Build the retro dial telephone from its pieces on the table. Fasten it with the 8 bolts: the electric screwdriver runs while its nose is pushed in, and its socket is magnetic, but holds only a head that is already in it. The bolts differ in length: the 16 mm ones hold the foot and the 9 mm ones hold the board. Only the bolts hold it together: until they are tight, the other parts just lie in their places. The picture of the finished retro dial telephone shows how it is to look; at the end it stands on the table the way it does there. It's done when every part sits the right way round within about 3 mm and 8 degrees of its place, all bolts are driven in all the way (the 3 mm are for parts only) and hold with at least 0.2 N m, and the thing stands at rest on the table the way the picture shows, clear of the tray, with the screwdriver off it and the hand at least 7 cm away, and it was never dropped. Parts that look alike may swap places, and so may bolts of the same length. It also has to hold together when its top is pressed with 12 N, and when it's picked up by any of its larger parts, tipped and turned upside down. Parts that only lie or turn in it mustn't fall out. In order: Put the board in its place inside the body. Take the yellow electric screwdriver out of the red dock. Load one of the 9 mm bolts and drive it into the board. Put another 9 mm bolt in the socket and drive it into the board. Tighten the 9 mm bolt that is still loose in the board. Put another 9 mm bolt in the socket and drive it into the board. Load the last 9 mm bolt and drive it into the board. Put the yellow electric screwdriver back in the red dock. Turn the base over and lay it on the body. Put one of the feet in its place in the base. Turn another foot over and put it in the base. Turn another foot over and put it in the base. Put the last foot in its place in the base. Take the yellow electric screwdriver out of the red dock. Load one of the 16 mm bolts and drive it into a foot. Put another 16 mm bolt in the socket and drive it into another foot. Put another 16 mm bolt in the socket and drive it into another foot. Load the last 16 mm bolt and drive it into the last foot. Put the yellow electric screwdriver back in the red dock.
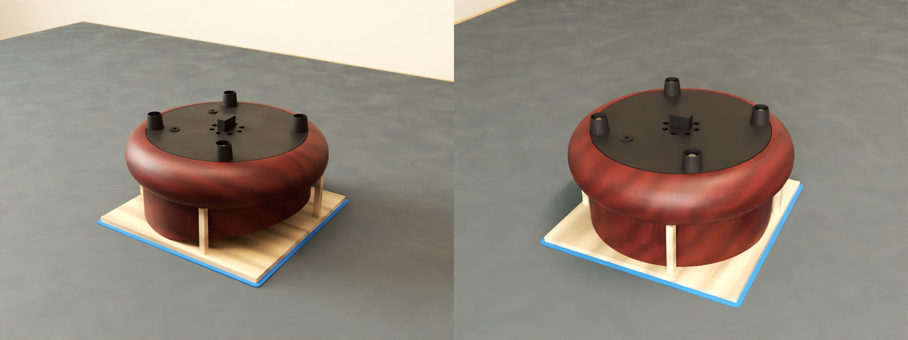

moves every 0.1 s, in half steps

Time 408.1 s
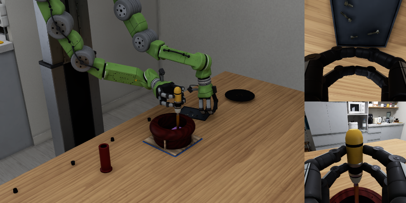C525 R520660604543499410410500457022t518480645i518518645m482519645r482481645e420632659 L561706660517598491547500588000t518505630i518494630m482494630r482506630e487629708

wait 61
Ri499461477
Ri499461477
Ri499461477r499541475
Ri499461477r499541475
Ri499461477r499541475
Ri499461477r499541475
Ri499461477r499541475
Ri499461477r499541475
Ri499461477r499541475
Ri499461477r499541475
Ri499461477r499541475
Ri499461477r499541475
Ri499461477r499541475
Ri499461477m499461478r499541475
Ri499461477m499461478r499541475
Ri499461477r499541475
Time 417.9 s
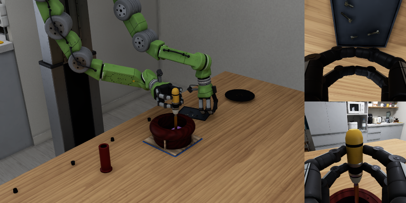C525 R517660602544499410410500456022t518480645i518518645m482519645r482481645e418633658 L561706660517598491547499588000t518505630i518494630m482494630r482506630e487629708

Ri499461477m499461478r499541475
R496500500i499461477m499461478r499541475
R496500500i499461477m499461478r499541475
R497500501i499461477m499461478r499541475
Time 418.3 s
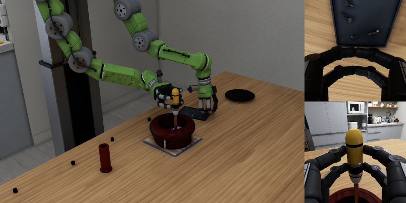C525 R517661602544499410410500456022t518480645i518518645m482519645r482481645e418633658 L561706660517598491547500588000t518505630i518494630m482494630r482506630e487629708

Ri499461477m499461478r499541475
Ri499461477m499461478r499541475
Ri499461477m499461478r499541475
Ri499461477m499461478r499541475
R496498500i499461477m499461478r499541475
Ri499461477m499461478r499541475
Ri499461477m499461478r499541475
Ri499461477m499461478r499541475
Ri499461477m499461478r499541475
Ri499461477m499461478r499541475
Ri499461477m499461478r499541475
Ri499461477m499461478r499541475
Ri499461477m499461478r499541475
Ri499461477m499461478r499541475
Ri499461477m499461478r499541475
R498498499i499461477m499461478r499541475
Ri499461477m499461478r499541475
